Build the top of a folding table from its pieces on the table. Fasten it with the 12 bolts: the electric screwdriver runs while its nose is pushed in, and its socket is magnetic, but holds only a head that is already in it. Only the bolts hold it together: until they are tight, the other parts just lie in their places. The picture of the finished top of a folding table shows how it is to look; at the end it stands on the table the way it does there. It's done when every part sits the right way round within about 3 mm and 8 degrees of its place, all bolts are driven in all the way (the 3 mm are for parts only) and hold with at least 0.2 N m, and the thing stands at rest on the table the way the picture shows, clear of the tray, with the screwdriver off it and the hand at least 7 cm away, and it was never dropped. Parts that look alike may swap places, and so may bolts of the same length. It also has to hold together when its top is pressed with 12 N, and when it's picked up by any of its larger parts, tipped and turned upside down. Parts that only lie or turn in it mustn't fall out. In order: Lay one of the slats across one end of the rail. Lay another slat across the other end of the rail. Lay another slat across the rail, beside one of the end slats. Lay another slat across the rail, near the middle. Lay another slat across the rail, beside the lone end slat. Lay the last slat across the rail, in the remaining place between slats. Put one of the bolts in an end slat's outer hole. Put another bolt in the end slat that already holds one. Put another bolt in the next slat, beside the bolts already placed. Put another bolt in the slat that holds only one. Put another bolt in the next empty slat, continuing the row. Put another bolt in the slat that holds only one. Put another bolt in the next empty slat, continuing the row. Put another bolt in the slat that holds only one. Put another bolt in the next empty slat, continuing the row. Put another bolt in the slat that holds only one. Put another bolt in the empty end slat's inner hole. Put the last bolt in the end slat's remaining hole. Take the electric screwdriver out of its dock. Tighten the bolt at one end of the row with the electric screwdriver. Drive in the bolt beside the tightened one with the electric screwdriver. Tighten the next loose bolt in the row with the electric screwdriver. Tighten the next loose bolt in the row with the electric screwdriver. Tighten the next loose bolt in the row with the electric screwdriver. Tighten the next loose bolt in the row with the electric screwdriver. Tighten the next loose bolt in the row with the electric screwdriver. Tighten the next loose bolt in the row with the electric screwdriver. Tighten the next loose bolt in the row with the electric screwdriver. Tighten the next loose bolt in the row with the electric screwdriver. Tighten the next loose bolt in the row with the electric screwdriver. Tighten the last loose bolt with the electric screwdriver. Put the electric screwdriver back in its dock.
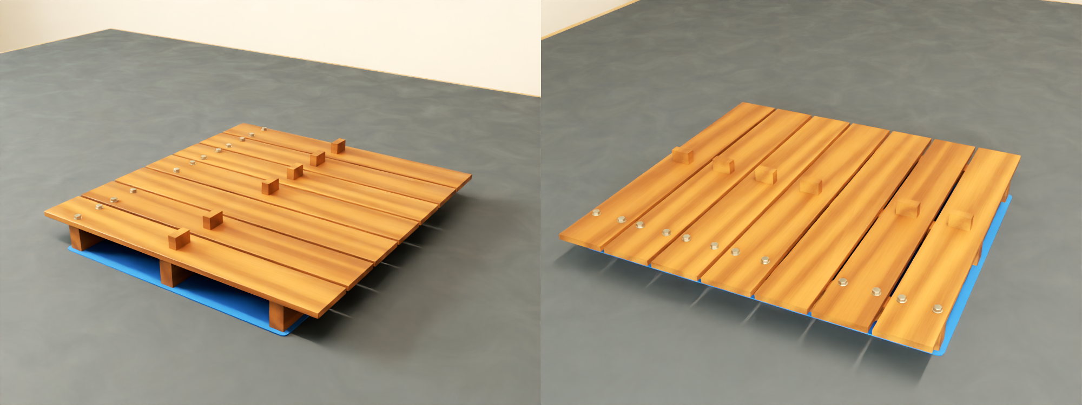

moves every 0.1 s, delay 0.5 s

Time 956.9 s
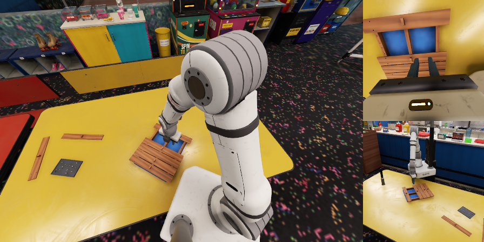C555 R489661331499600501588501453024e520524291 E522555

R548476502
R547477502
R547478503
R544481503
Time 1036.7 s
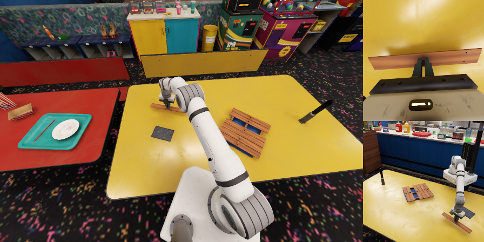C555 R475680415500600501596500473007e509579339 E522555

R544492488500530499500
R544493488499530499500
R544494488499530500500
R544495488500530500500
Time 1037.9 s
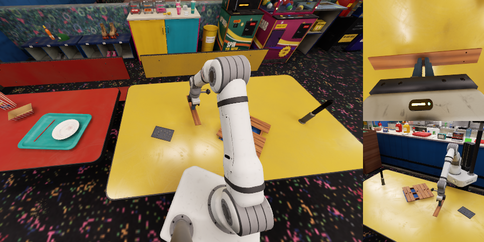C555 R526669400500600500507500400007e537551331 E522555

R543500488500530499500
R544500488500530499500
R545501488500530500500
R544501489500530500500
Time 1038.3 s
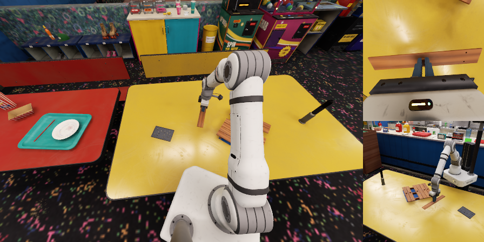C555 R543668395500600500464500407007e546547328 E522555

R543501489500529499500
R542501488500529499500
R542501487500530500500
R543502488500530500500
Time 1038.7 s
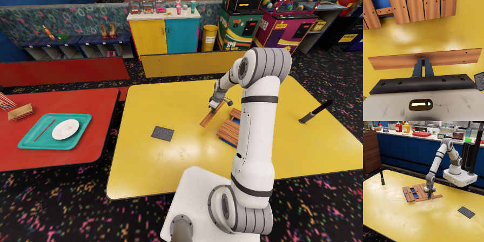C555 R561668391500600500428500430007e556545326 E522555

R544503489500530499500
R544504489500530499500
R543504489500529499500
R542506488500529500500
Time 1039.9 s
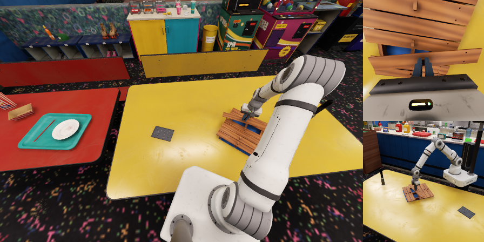C555 R613674377500600499413501549007e585550321 E522555

hold
R500501500
R500500500
hold
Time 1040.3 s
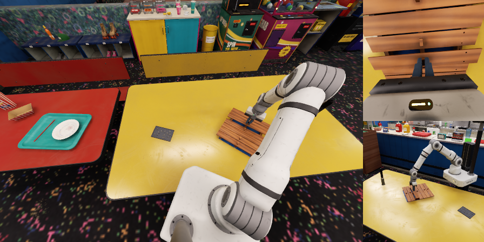C555 R619681375500600500421500561007e588554323 E522555

hold
hold
hold
hold
hold
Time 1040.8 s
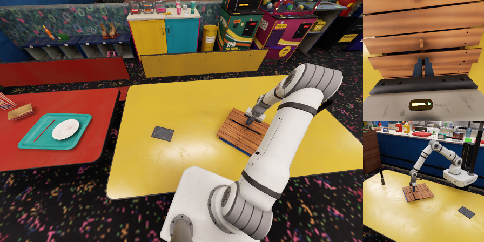C555 R619683375500600500420500561007e589555323 E522555

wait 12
R500501499
R500503499
R500505499
R500505500
R500504500
R500503500
R500503500
R500503500
R500503500
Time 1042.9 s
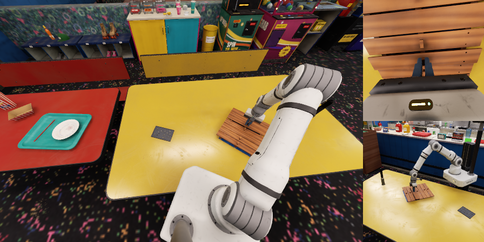C555 R619684375500600500420500561007e589556324 E522555

hold
R499501501
hold
R499501500
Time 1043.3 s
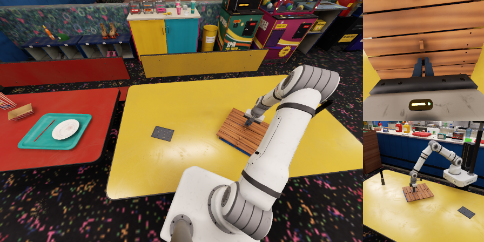C555 R619685375500600500420500561007e589557324 E522555

R499501499
hold
R500501499
hold
R501501499
R501501500
hold
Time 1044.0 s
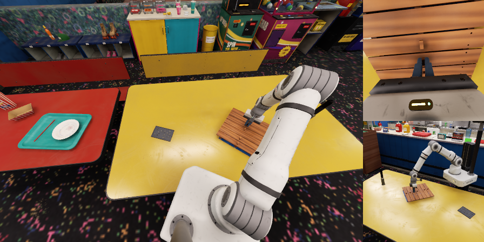C555 R619686375500600500420500561007e589557324 E522555

R500502501
R500502500
R500503500
hold
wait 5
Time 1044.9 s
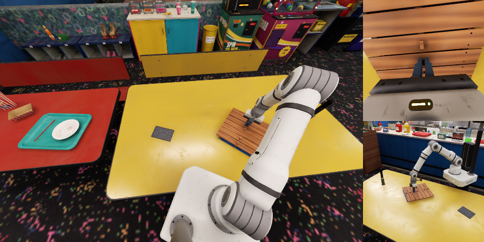C554 R620686375500600500420500561007e590557325 E522555

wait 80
R499503500500500499517
hold
hold
hold
R499502500500500500500
R499502501
hold
R500500501
R499495501
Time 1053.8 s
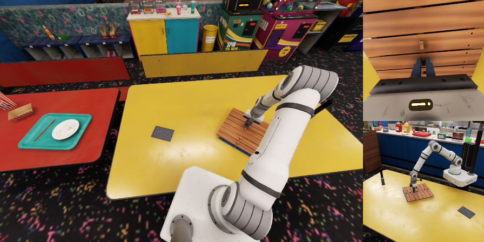C554 R620686375501600500420501561020e589557325 E522555

R499487501
R496480500500499500487
R490477499500498500500
R479478499500495500500
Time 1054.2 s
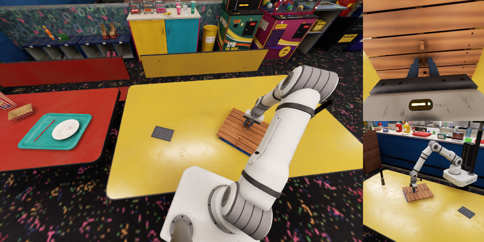C554 R620686375501600500420501560023e589557325 E522555

R465481499500492500500
R454485499500490500500
R447488499500488500500
R445490499499487501500
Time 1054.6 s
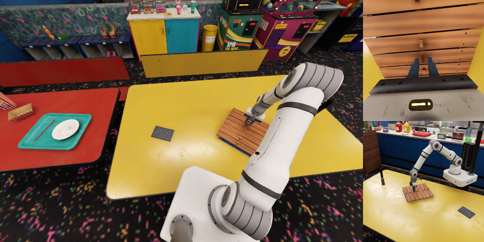C555 R618679375501600500420501559013e587552322 E522555

R444492499499487501500
R444493500500488501500
R443495499500488501500
R443495499500488500500
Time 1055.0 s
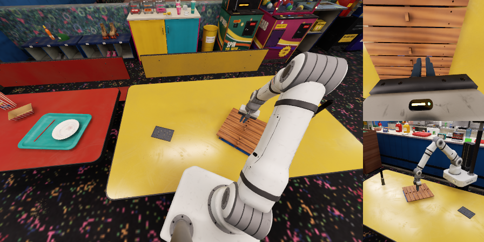C555 R600672375501600500412501548011e576544320 E522555

R444495498500488500500
R444494498500487501500
R444496497500487501500
R444497497500487501500
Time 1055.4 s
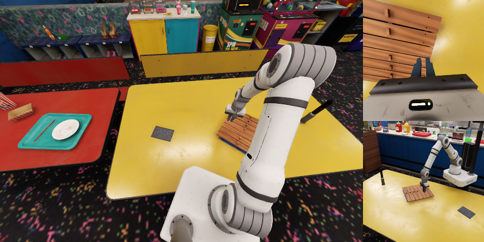C555 R577670374501600500405501531011e563539319 E522555

R445498497500487501500
R446498497500488501500
R446498498500488500500
R445499499500488500500
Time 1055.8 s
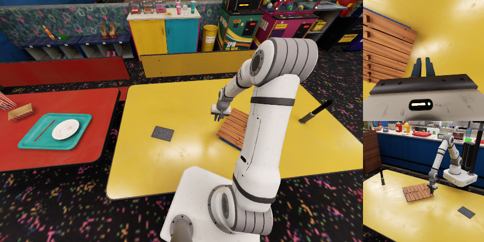C554 R554668373501600500401501514011e550537318 E522555

R444501498499487501500
R444503498499487501500
R444504497500487501500
R443504497500488501500
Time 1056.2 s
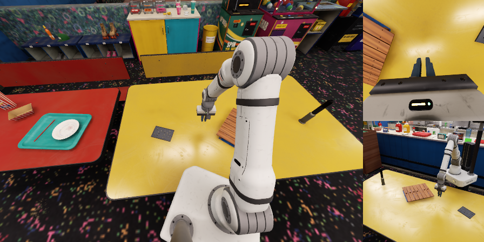C555 R531667372501600500400501496011e538536317 E522555

R444503498500488501500
R445503500500487501500
R445505499500487500500
R445508499500487500500
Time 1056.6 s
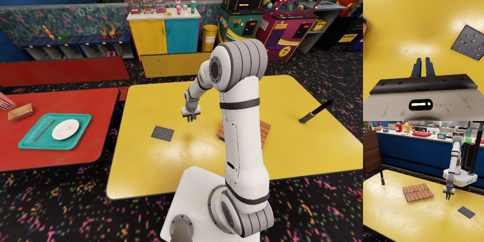C555 R508668371500600500403500477011e526538317 E522555

R446510499500488501500
R450510500500489501500
R455509499500490501500
R464507499501492501500
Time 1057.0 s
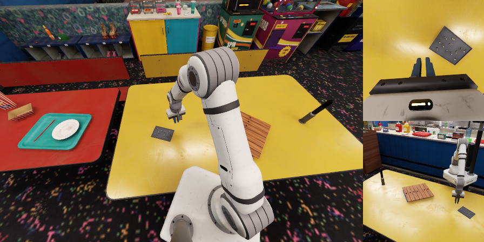C555 R485669371500600499408500460011e513543317 E522555

R478505500500495501500
R490503500
R496501500500499500500
hold
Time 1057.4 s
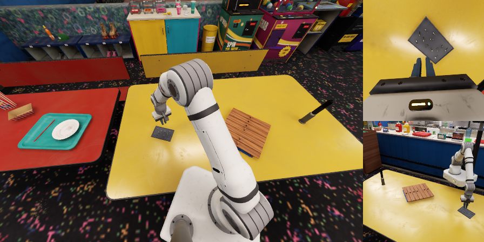C555 R464673370500600499416500446011e502551317 E522555

hold
hold
hold
hold
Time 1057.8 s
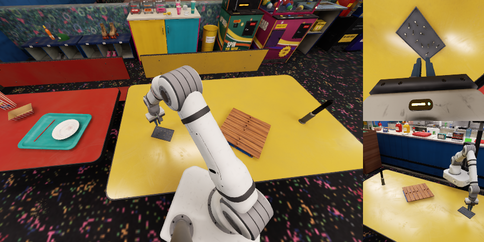C555 R458675370500600499419500442011e498554317 E522555

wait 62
R500500499500501500500
R500501498501502500500
R499502494502506501500
R498503489502511501500
R497506484503517501500
R495509481504520502500
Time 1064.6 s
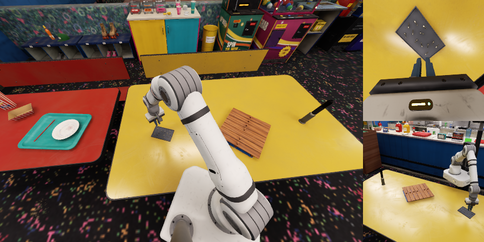C555 R458675370500600500419500442011e498554317 E522555

R495511480504519502500
R496509483503516502500
R498506489502511502500
R499503495501506501500
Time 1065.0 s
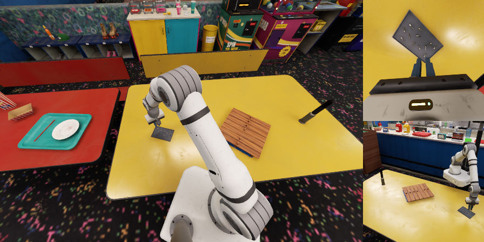C555 R457676366499600503411500455011e497552315 E522555

hold
hold
hold
hold
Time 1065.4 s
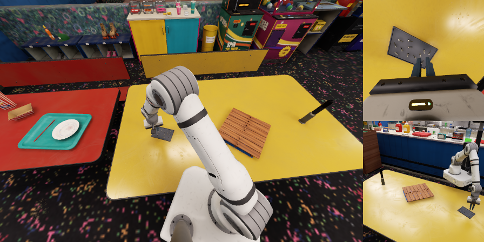C554 R455680359497600508403499476011e495551312 E522555

hold
hold
R500500499
hold
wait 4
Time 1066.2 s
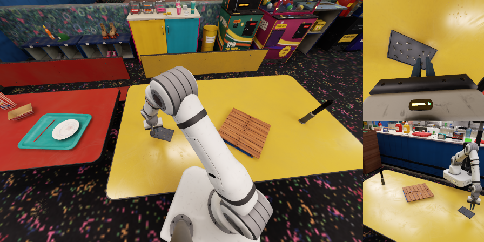C555 R455681359497600508402499478011e494551312 E522555

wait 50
R500503500
R500507499
R500513497
R500518495
R500518495
R500514497
R501510499
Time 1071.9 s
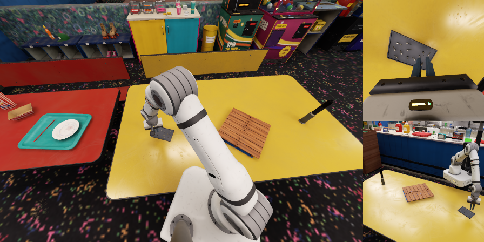C554 R455681359497600508402499478011e494552312 E522555

R500508500
R500506501
R500504500
R501503500
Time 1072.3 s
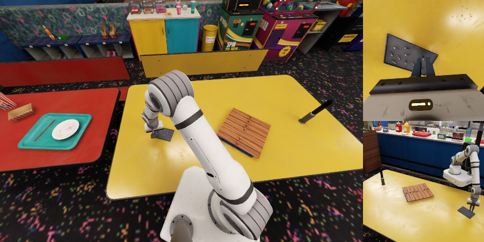C555 R455688357497600508402499478011e492555314 E522555

R501504500
R501504500
R500503500
R500502500
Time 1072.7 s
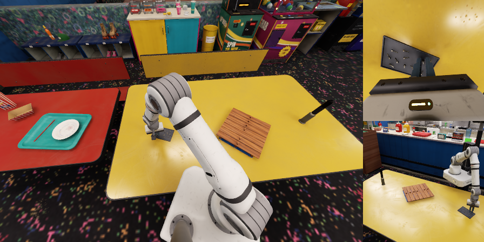C555 R455691357497600508402499478011e491557315 E522555

hold
R500503500
hold
hold
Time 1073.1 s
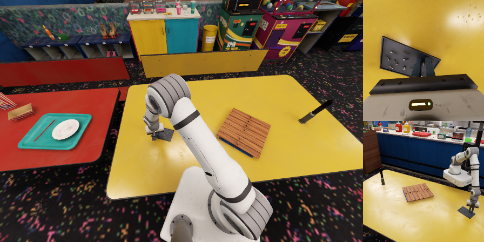C555 R455693357497600508402499478011e491558315 E522555

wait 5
R500503500500501500489
hold
R500503500500500500500
hold
hold
hold
hold
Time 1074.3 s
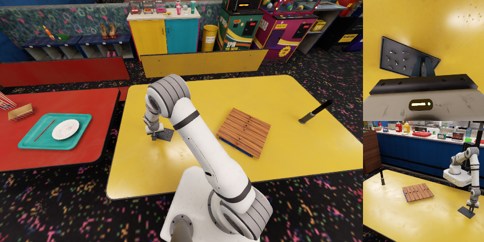C554 R455693357498600508402499479010e490558315 E522555

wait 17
R500502500
R500500500
R500495500
R501488500
R506481502500498498500
R515479504500496496500
R527480509500494493500
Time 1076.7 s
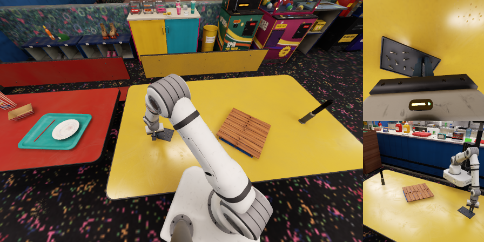C554 R455693357498600508402499479006e490558315 E522555

R540482513500491490500
R548484516499489487500
R551487518498488486500
R552489519498488486500
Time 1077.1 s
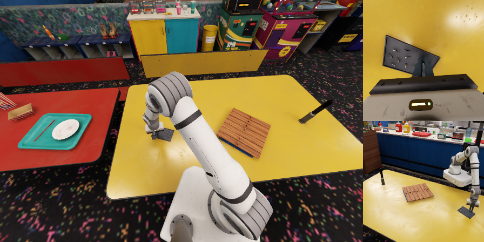C554 R457687358499600508403501477006e493554313 E522555

R553489519498487486500
R552490518497487485500
R551490518496488485500
R551492519496488486500
